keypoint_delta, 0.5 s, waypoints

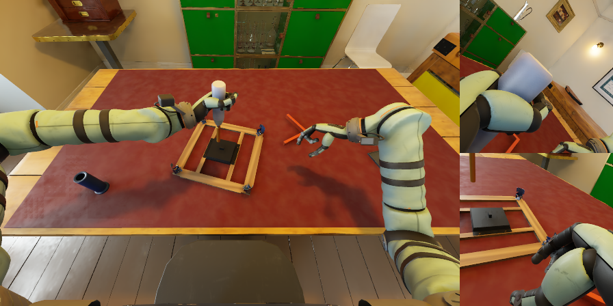R 237 395 277, -45 86 -25, -50 0 87, 24, tips 13 14 104, 13 65 105, 5 36 62. L 23 251 303, 97 1 -24, -24 0 -97, 0, tips 29 -55 86, 16 -30 60, 5 -28 59. Base. Head 0 46. Camera 540, 0 84 55, 100 0 0

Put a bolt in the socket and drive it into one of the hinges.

R499500501498500503503500495t500500500i500500500m500500500 L499500501500500499500500499t499494495i502493483m500488491 B500406500 E499500
